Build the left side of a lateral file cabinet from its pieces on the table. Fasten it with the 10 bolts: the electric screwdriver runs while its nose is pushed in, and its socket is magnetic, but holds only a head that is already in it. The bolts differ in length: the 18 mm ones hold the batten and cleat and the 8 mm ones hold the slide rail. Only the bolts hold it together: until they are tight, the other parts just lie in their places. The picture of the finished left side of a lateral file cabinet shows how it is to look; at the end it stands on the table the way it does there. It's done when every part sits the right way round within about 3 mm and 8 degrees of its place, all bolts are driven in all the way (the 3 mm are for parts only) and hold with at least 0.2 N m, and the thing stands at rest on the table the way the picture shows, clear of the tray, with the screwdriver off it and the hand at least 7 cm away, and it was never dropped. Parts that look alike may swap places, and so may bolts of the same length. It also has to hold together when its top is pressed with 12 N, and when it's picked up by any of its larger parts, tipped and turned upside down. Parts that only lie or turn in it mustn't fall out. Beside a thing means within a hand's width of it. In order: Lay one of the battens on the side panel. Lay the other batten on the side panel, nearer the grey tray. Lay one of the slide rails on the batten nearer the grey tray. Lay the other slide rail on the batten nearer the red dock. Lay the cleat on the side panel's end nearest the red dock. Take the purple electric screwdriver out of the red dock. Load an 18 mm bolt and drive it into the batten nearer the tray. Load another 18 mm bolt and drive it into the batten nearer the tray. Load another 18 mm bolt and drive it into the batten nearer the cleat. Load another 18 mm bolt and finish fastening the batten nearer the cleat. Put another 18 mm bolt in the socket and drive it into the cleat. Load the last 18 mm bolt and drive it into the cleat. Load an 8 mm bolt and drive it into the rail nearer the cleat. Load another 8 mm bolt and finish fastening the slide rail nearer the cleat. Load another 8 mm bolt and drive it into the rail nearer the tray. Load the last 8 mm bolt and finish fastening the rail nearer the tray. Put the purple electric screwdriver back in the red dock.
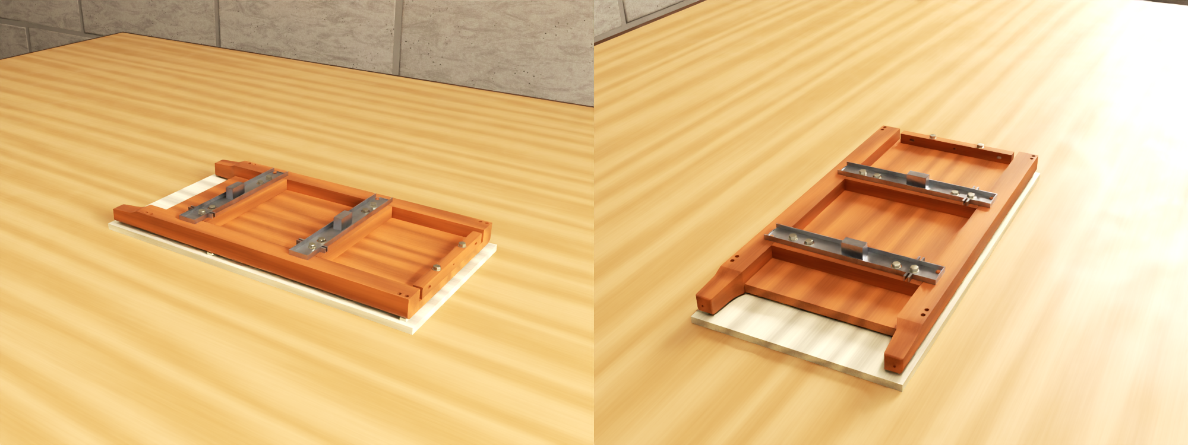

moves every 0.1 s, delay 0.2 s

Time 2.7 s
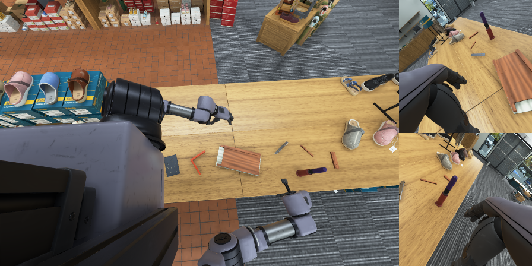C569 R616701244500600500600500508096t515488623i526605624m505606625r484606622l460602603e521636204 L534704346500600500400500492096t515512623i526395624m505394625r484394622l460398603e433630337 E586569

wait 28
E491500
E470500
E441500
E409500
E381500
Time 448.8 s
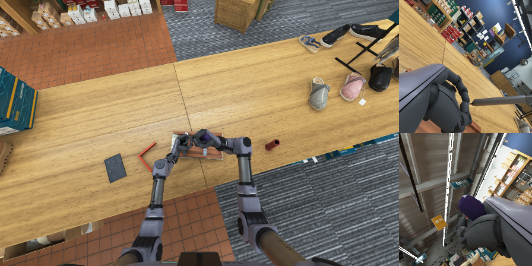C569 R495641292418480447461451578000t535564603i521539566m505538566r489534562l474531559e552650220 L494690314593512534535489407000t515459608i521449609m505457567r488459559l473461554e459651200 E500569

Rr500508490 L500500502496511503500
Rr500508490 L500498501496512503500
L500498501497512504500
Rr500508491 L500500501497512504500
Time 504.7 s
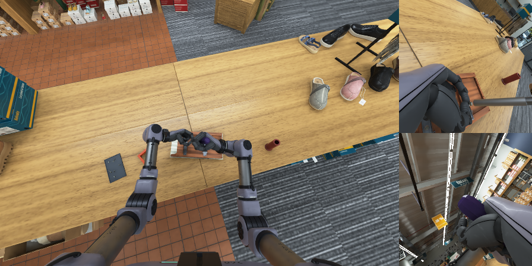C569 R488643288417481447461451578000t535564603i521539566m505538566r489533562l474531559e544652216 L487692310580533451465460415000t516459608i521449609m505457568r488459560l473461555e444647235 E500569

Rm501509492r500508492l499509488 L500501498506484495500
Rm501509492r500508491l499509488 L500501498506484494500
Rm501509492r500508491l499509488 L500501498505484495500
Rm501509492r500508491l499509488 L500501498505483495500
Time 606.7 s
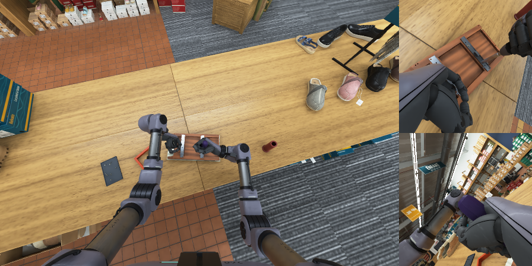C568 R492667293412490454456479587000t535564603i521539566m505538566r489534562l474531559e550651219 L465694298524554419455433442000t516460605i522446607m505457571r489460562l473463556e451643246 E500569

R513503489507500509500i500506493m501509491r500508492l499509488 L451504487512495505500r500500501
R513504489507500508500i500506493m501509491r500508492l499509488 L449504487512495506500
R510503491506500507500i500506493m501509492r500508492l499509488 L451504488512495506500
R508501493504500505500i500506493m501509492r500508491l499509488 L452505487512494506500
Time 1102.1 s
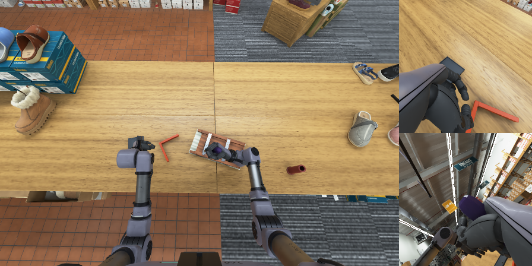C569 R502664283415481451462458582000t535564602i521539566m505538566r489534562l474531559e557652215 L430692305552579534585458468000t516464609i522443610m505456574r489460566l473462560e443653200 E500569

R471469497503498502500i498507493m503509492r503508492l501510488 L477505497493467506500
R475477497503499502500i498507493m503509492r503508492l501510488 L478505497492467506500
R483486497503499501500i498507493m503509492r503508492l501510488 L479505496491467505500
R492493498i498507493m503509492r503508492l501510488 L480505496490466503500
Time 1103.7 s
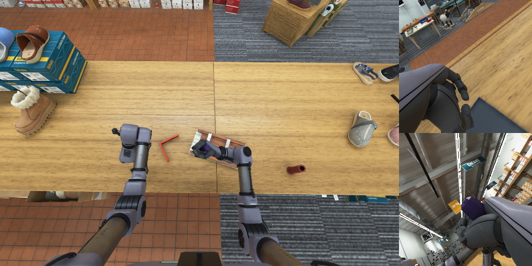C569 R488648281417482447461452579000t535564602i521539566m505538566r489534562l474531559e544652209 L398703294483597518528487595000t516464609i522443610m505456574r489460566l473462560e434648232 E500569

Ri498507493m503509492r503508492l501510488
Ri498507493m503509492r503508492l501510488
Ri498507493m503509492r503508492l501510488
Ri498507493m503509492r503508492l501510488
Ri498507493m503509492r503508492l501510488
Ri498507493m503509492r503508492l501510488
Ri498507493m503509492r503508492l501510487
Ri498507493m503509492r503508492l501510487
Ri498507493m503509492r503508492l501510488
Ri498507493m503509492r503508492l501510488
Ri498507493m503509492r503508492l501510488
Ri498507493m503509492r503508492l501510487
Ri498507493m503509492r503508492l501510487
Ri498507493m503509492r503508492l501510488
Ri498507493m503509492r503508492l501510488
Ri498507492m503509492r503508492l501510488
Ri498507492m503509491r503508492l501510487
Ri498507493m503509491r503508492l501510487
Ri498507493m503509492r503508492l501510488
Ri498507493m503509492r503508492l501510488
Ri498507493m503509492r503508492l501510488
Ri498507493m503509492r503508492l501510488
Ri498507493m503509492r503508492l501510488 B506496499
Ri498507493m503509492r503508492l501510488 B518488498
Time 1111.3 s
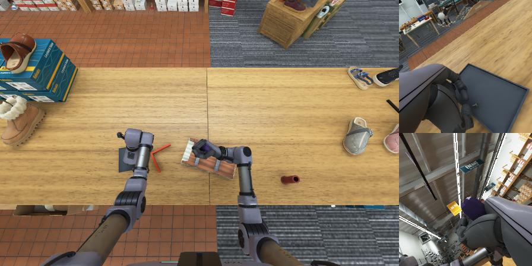C569 R488647281417482448461452579000t535564602i521539566m505538566r489534562l474531559e544651209 L396717295484597518529487595000t516464609i522443610m505456574r489460566l473462560e433645237 E500569

Ri498507493m503509492r503508492l501510488 L500504500
Ri498507493m503509492r503508492l501510488
Ri498507493m503509492r503508492l501510488
Ri498507492m503509492r503508492l501510488 Lt500498500i500501501
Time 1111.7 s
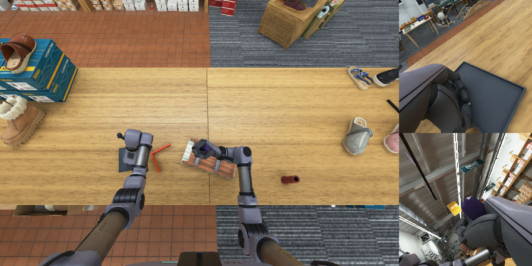C569 R491650286416482448462452579000t535564602i521539566m505538566r489534562l474531559e546654214 L397723301483597518529487595000t516464609i522444609m505456574r489460566l473462560e435647244 E500569

Ri498507492m503509492r503508492l501510488 Lt500495500i500504501
Ri498507493m503509492r503508492l501510488
Ri498507493m503509492r503508492l501510488 Lt500495500i500504501
Ri498507493m503509492r503508492l501510488 L501499500t500500499i500501500
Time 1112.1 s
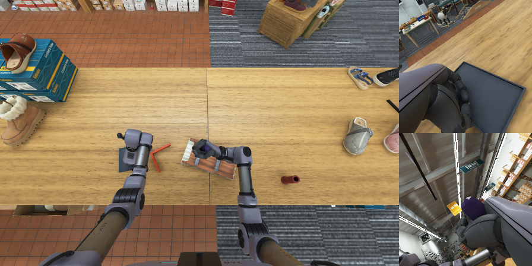C569 R491650286416482448462452579000t535564602i521539566m505538566r489534562l474531559e546654214 L397723302483597518529487595000t516462609i522445609m505456574r489460566l473462560e435647244 E500569

Ri498507493m503509492r503508492l501510488 Lt500498498i500503498m500500498r500500499l500500499
Ri498507493m503509492r503508492l501510488 L500502500t501496497i500504497m500500497r500500497l500500497
Ri498507493m503509492r503508492l501510488 Lm500500497
Ri498507493m503509492r503508492l501510488 L500499501t501496499m500500497r500500497
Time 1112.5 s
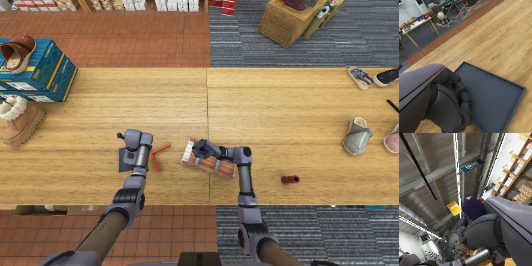C569 R488647281417482448461452579000t535564602i521539566m505538566r489534562l474531559e544651209 L394720296484597519529487595000t516460608i521448609m505456574r489460566l473462560e433645239 E500569

Ri498507493m503509492r503508492l501510488 L500498500m500500497r500500497l500500498
Ri498507493m503509492r503508492l501510488 L500496500m500500497l500500498
Ri498507493m503509492r503508492l501510488 L500493500m500500497r500500497l500500498
Ri498507493m503509492r503508492l501510488 L500491499m500500497r500499498l500499498
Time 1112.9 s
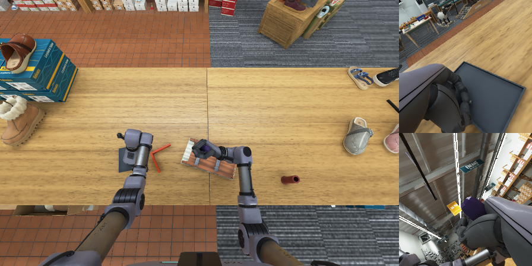C569 R488647281417482448461452579000t535564602i521539566m505538566r489534562l474531559e544651209 L394720296484597519529487595000t516460608i521448609m505456570r489460562l473462556e433645239 E500569

Ri498507493m503509492r503508492l501510488 L500494499
Ri498507492m503509492r503508492l501510488 L500498500r500499499
Ri498507492m503509492r503508492l501510488 Lr500499499l500499499
Ri498507493m503509492r503508492l501510488
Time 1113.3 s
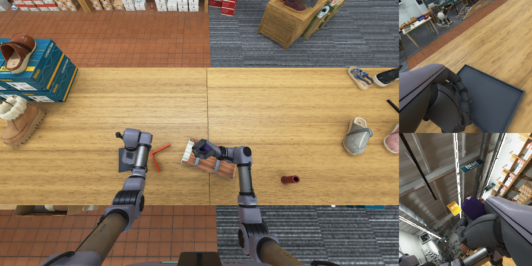C569 R491649286416482448462452579000t535564602i521539566m505538566r489534562l474531559e546654214 L397720301484597519529486595000t516460608i521448609m505456566r488459559l473462554e435648243 E500569

Ri498507493m503509492r503508492l501510488
Ri498507493m503509492r503508492l501510488
Ri498507493m503509491r503508492l501510488
Ri498507493m503509491r503508492l501510488
Ri498507493m503509492r503508492l501510488
Ri498507493m503509492r503508492l501510488
Ri498507493m503509492r503508492l501510488
Ri498507493m503509492r503508492l501510488
Ri498507493m503509492r503508492l501510488
Ri498507493m503509492r503508492l501510488
Ri498507493m503509492r503508492l501510488
Ri498507493m503509492r503508492l501510488
Ri498507493m503509492r503508492l501510488
Ri498507493m503509492r503508492l501510488
Ri498507493m503509492r503508492l501510488
Ri498507492m503509492r503508492l501510488
Ri498507492m503509492r503508492l501510488
Ri498507493m503509492r503508492l501510488
Ri498507493m503509492r503508492l501510488 L505495501500502498500
Ri498507493m503509492r503508492l501510488 L511488501501504495500
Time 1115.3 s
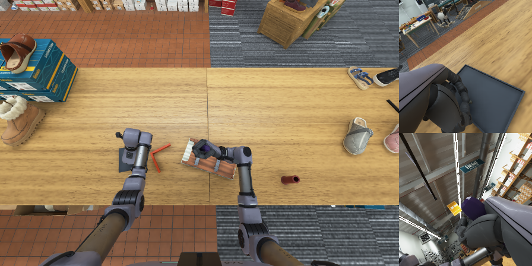C569 R491649286416482448462452579000t535564602i521539566m505538566r489534562l474531559e546654214 L397720301484597519529487595000t516460608i521448609m505456566r488458558l472461553e435648243 E500569

Ri498507493m503509492r503508492l501510488 L515486501502510488500
Ri498507493m503509492r503508492l501510488 L516488502503518481500
Ri498507493m503509492r503508492l501510488 L516490502505522477500
Ri498507493m503509492r503508492l501510488 L518492503507523475500
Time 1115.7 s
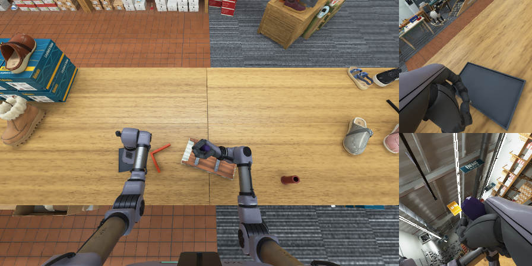C569 R491650286416482448462452579000t535564602i521539566m505538566r489534562l474531559e546654214 L403715302498598522537481591000t516459608i521448609m505456566r488458558l472461553e435649239 E500569

Ri498507493m503509492r503509492l501510488 L519493502509523476500
Ri498507493m503509492r503509492l501510488 L521493502511524477500
Ri498507493m503509492r503508492l501510487 L521494502512524478500
Ri498507492m503509492r503508492l501510487 L522495502514524478500
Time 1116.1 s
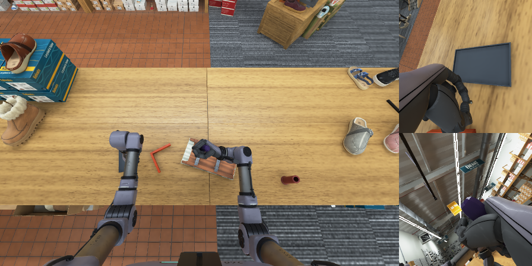C569 R491649286416482448462452579000t535564602i521539566m505538566r489534562l474531559e546654214 L412711303540588525555455570000t516459608i521448609m505456566r488458558l472461553e429651230 E500569

Ri498507492m503509492r503508492l501510488 L522495502517523479500m500499499
Ri498507493m503509492r503508492l501510488 L524495503519522480500t500498499
Ri498507493m503509492r503508492l501510488 L524496503520521482500
Ri498507493m503509491r503508492l501510488 L526496505523520483500
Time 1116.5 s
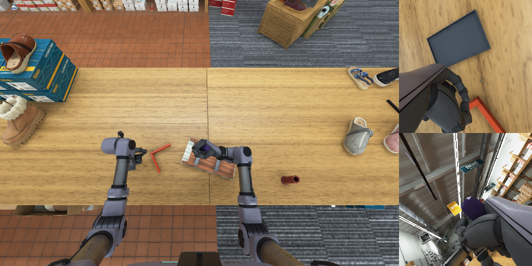C569 R491650286416482448462452579000t535564602i521539566m505538566r489534562l474531559e546654214 L424708303573565522556425537000t516458608i521449609m505456565r488458558l472461553e421651222 E500569

Ri498507493m503509491r503508492l501510488 L528497505525519485500
Ri498507493m503509492r503508492l501510488 L530496505527518486500
Ri498507493m503509492r503508492l501510488 L531496504528515488500
Ri498507493m503509492r503508492l501510488 L531496504530513490500
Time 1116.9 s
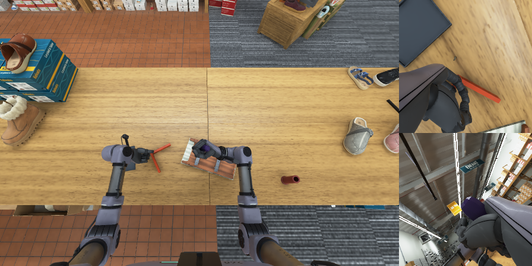C569 R491650286416482448462452579000t535564602i521539566m505538566r489534562l474531559e546654214 L437705305591539514540409492000t516458608i521449609m505455565r488458558l472461553e417650215 E500569

Ri498507493m503509492r503508492l501510487 L533496504532511492500
Ri498507493m503509492r503508492l501510487 L534497504532508494500
Ri498507492m503509492r503508492l501510488 L537496504533505496500
Ri498507492m503509492r503508492l501510488 L539496504535502498500
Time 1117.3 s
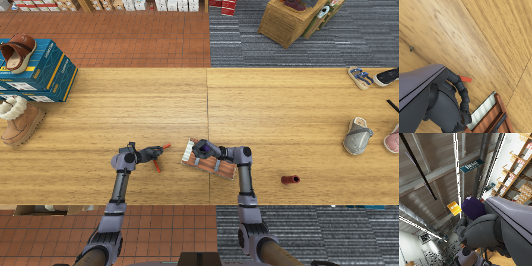C569 R491649286416482448462452579000t535564602i521539566m505538566r489534562l474531559e546654214 L451702306598520508522418446000t516458608i521449609m505455565r488458558l472461553e419651209 E500569

Ri498507493m503509492r503508492l501510488 L539496502534498501500
Ri498507493m503509492r503508492l501510488 L541496501533495504500
Ri498507493m503509492r503508492l501510488 L544496501531492507500
Ri498507493m503509492r503508492l501510488 L547496501528489509500
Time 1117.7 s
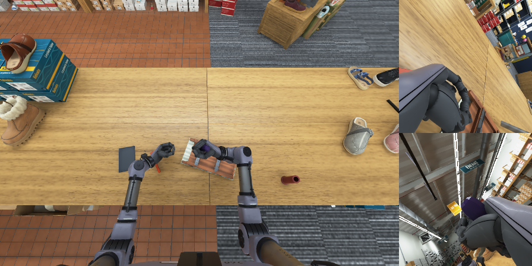C569 R491649286416482448462452579000t535564602i521539566m505538566r489534562l474531559e546654214 L468700307598514515519456412000t516458608i521449609m505455565r488458558l472461553e430653203 E500569

Ri498507493m503509492r503508492l501510488 L541498501520490507500
Ri498507493m503509491r503508491l501510488 L530500501
Ri498507493m503509491r503508491l501510487 L517500501502499501500
Ri498507492m503509492r503508491l501510487 L508501501
